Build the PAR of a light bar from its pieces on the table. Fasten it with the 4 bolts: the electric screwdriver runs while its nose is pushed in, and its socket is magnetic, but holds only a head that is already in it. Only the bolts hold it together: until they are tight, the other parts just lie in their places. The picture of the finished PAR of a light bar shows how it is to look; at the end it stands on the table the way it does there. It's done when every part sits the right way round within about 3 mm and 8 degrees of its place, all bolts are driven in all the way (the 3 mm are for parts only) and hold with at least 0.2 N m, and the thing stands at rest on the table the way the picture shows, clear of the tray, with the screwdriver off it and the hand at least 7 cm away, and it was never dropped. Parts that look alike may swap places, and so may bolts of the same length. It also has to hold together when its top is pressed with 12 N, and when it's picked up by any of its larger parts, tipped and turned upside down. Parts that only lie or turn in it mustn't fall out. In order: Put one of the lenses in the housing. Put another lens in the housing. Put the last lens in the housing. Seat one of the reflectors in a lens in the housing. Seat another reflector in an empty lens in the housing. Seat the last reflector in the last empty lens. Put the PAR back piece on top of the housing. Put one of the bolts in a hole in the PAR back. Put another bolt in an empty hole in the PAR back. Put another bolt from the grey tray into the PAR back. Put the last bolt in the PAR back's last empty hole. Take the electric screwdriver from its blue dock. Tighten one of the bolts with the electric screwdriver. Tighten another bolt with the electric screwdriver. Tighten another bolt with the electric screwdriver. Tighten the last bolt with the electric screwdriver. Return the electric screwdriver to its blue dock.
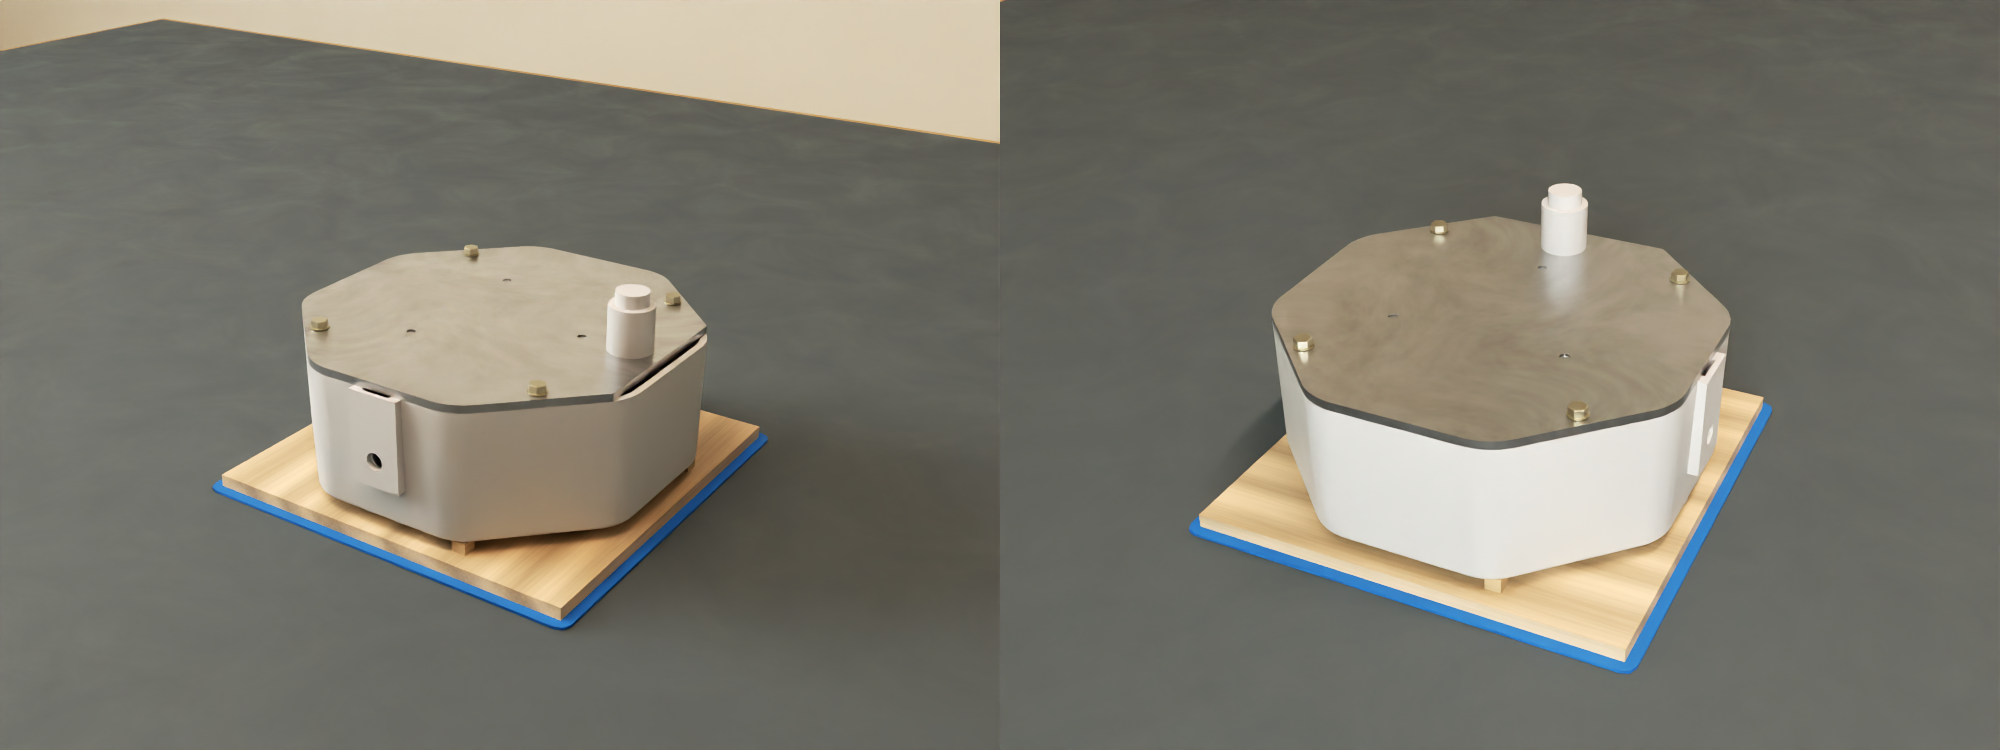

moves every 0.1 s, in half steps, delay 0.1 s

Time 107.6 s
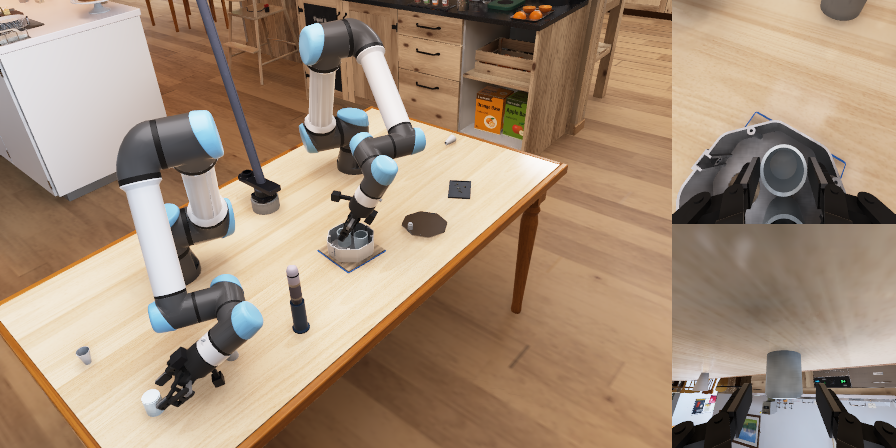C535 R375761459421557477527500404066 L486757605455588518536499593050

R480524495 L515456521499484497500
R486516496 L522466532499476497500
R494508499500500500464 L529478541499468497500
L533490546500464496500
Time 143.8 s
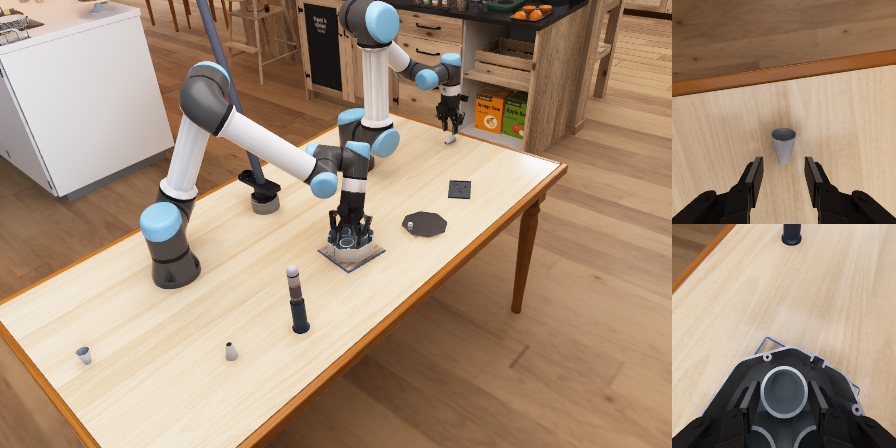C535 R488758592482588455407500537050 L597757768502600500562498421044

R486460501501500498500 L497540498
R461460499504498498500 L497534498500500500500
R434472493507498497500 L497524498
R415488481508498498503 L500508500500500500473
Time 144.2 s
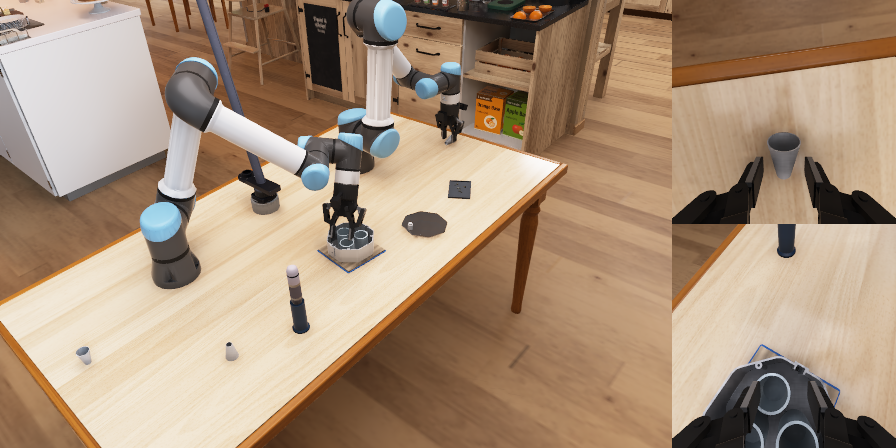C535 R480750591484589457407501536050 L596766767501600500562499422044

R408498467511498497503
R411500455511498497495
R416502446509498496500
R417502440509498496500
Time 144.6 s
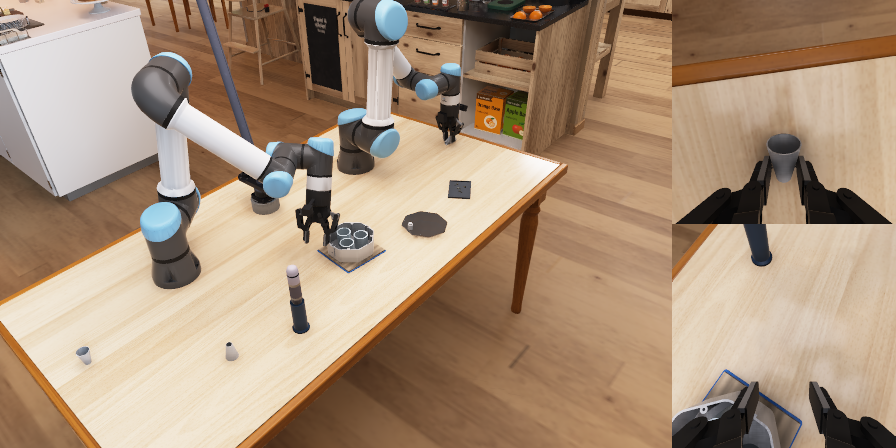C535 R463750583487592463406501534053 L596766768501600500562499422027

R420500435510496499504
R427500432510496499490
R429502428508498498500
R428502426509498496500
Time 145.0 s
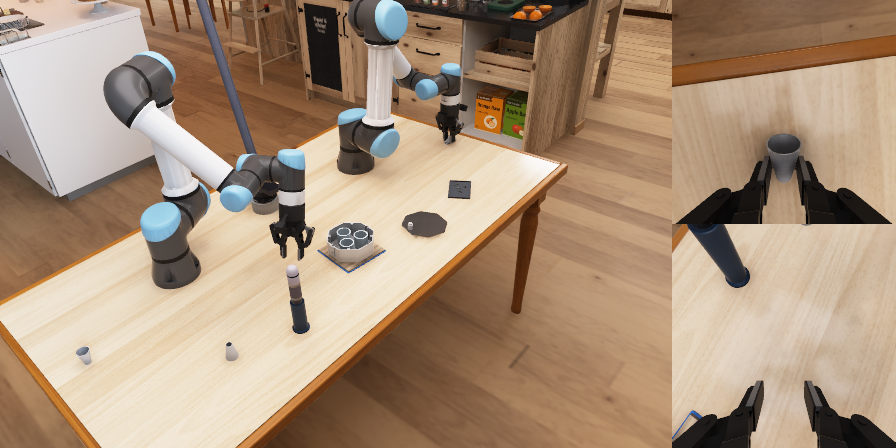C535 R446751569491595471405500531043 L596766767501600500562499422027

R432500423508498498500
R436500421508498498500
R437502419508498498500
R441502417508498498504
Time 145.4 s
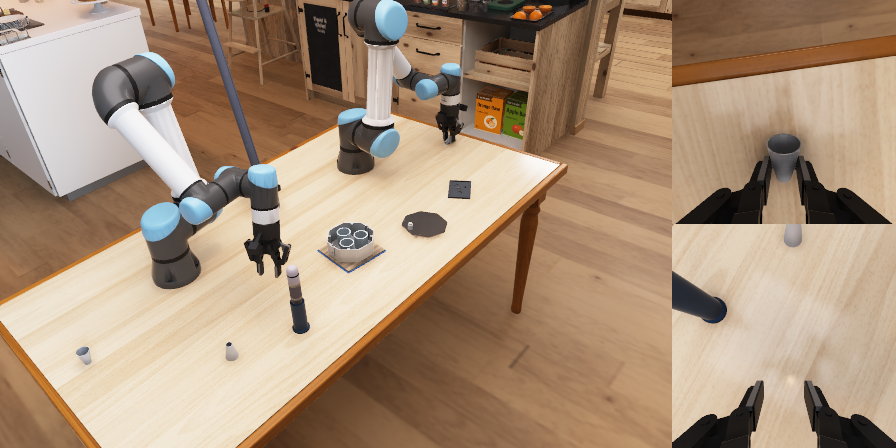C535 R429751549495598479404501529043 L596766768501600500562499422027

R443502413510498499500
R446504413510498499500
R449504410508498498500
R451504407508498498504
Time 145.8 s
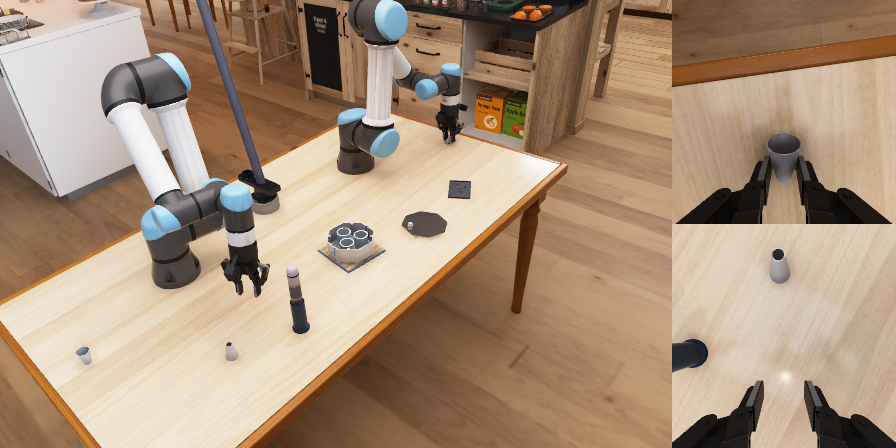C535 R417752530497599487404501527048 L596766767501600500562499422027

R460504405508498498496
R466506402510498499500
R476508401510496499500
R489510407508496498500
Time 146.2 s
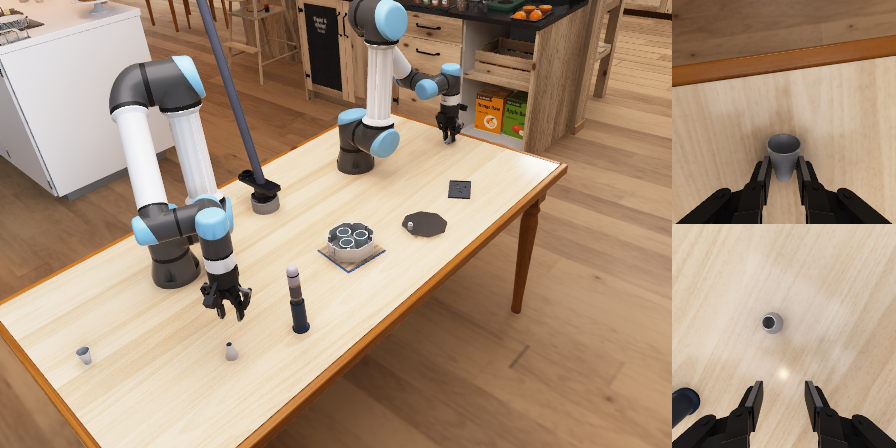C535 R409754509499600495403500525045 L596766767501600500562499422027

R500510423505498499500
R507508443503500499500
R508504467501500498500
R503502488500500500500
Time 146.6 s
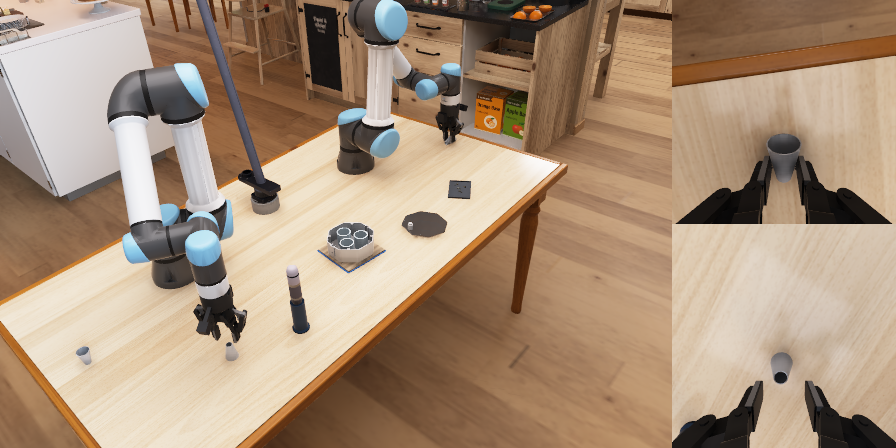C535 R410755496500600500403500524045 L596766767501600500562499422027

R501500498
hold
hold
R500500500
hold
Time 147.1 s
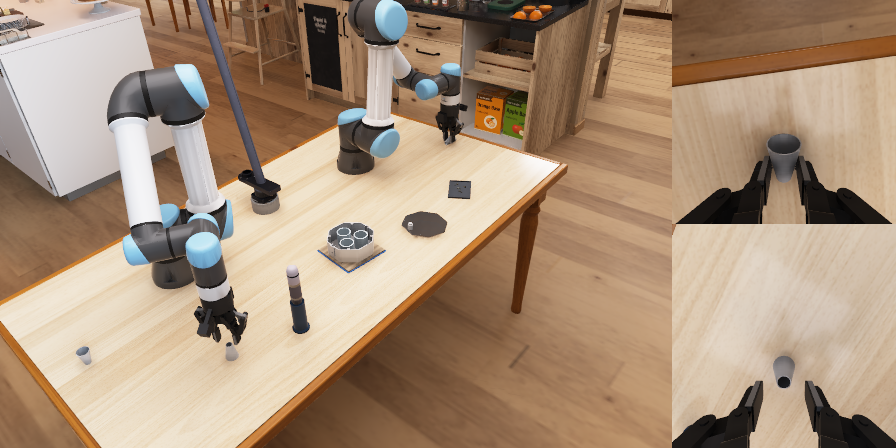C535 R410755496500600499403500524044 L596766768501600500562499422027

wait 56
L498494496
L493482489
L481480470
L466492444
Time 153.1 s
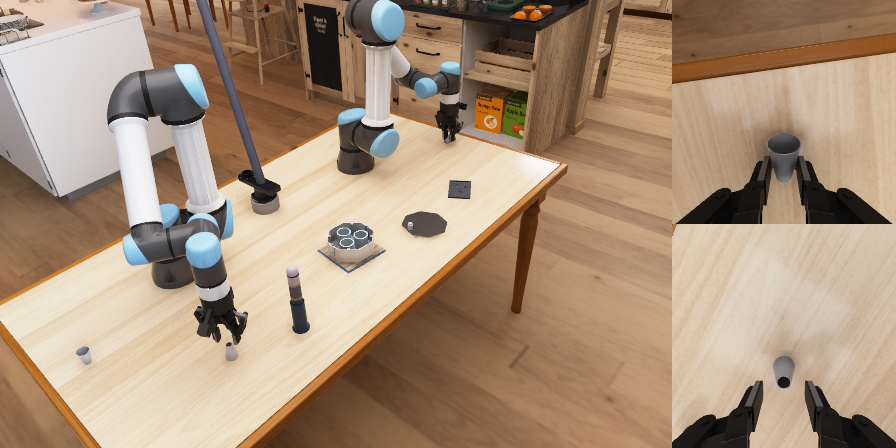C535 R410755496500600499403500524044 L595763766502600500562499422027

L454500425
L448500417
L446500413
L447502411499502502500
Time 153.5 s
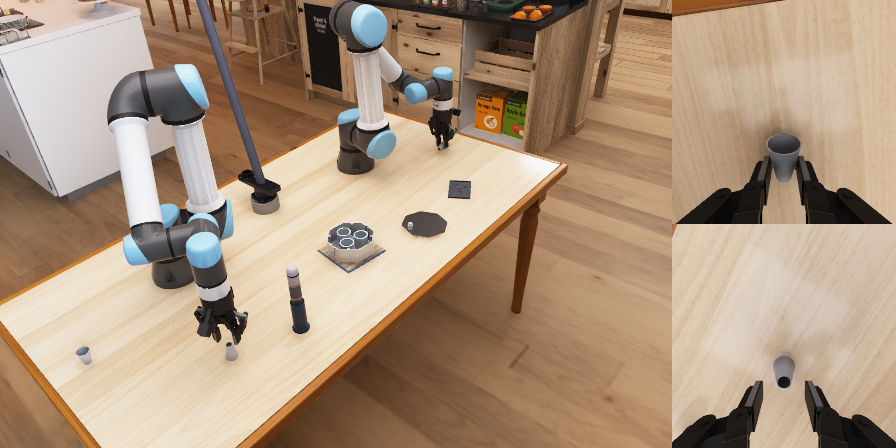C535 R410755496500600499403500524045 L585763749502600500562499422027

L448500409
L445498410
L442498411
L443500413
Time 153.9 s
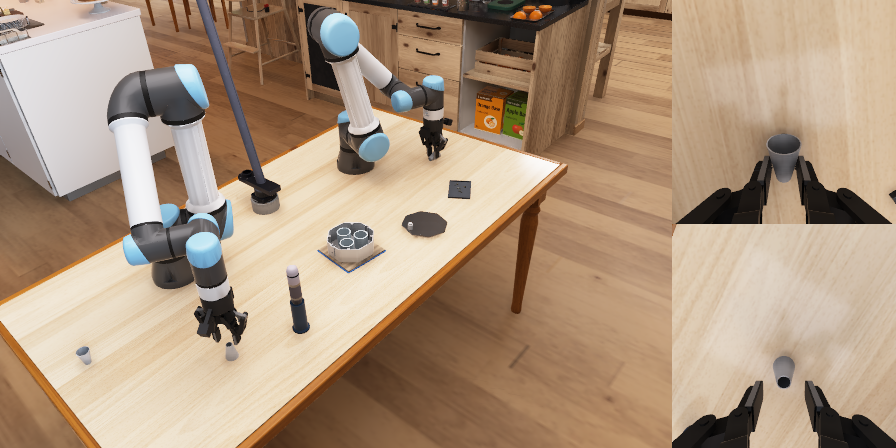C535 R410755496500600499403500524045 L571763726502600501562499421027

L444502414
L444500412
L444500412
L444500412
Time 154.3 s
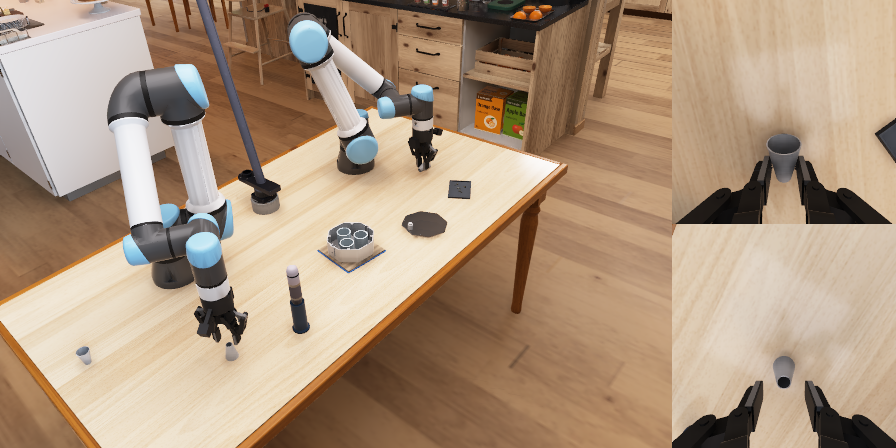C535 R410755496500600499403500524045 L559763707502600501562499421027

L442500411
L442502411
L444502412
L446502415498502503500
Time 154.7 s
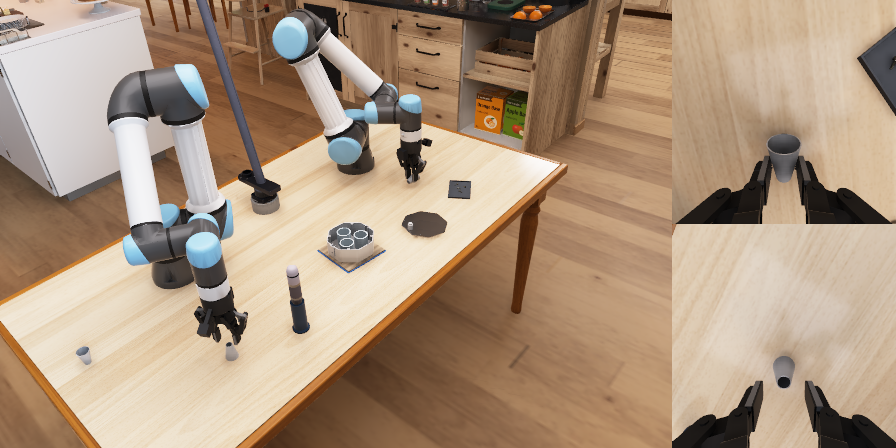C535 R410755496500600499403500524045 L548763690501600501562500421027

L453504424
L462508439
L477512460
L493514481497500501500
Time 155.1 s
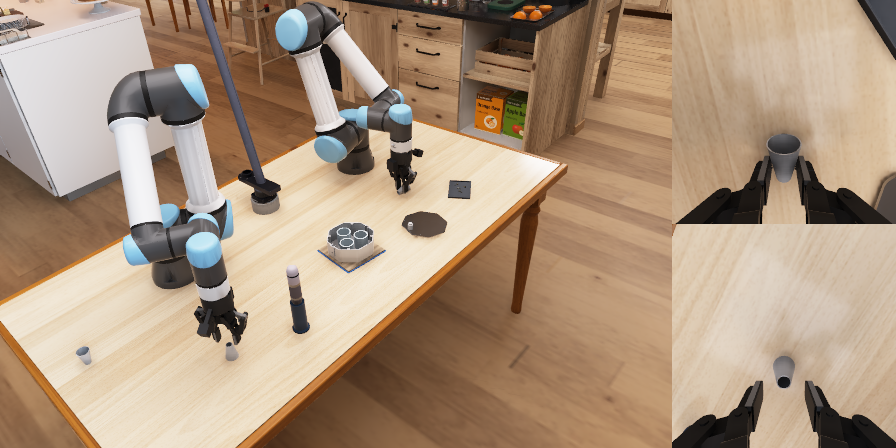C535 R410755496500600499403500524045 L538765674500600500561500421027

L500510496
hold
L502502501500500500517
hold
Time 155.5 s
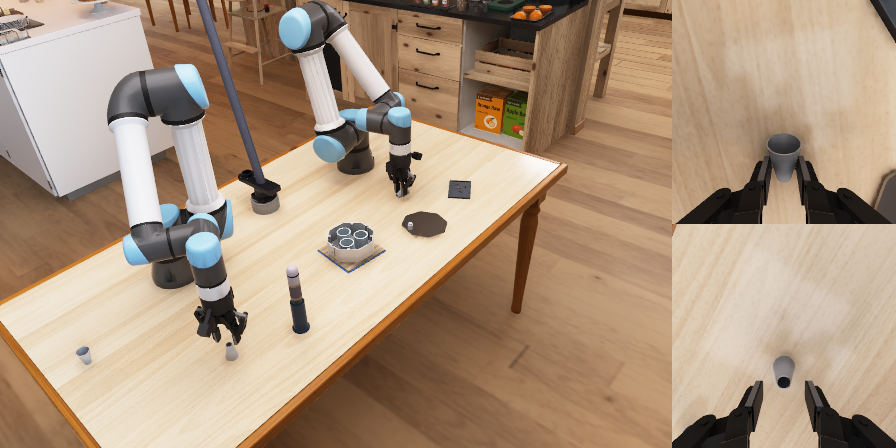C535 R410755496500600499403500524044 L537766674500600500561500421030

hold
hold
L499494497
L496484495502500497500
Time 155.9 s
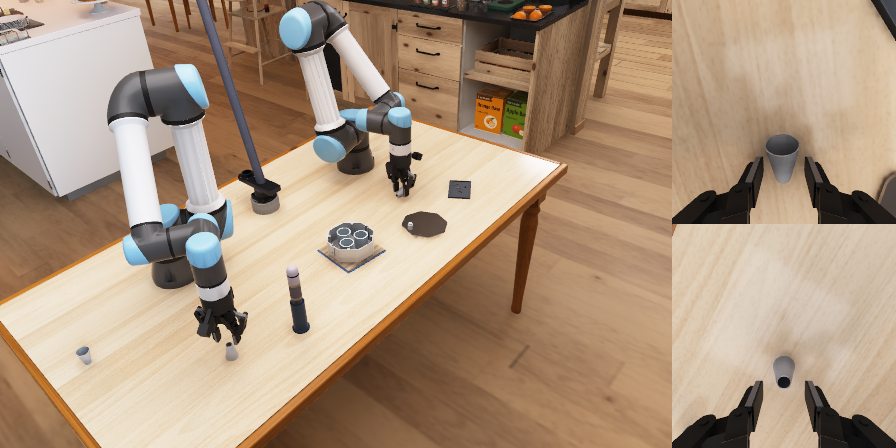C535 R410755496500600499403500524045 L537766673500600500561500421044

L493474493504498493500
L490464494505498491500
L490462494504498493500
L493468493503498495500
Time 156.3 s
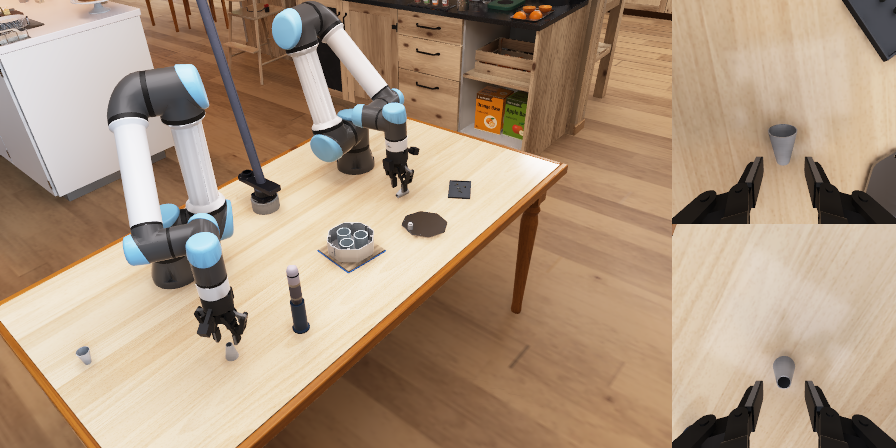C535 R410755496500600499403500524045 L536760672505600502562499421044

L496480495504500498500
hold
hold
hold
